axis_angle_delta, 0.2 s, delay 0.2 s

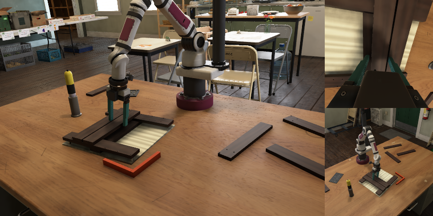R 387 -104 51, 3 -16 -99, 14 -98 16, 58. Camera 1049 673 506, -71 -59 -38, -62 78 -7

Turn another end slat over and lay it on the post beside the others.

position: -0.6 1.4 2.5; rotation: 0.13 0.79 -0.59 2.5; gripper: 6.2
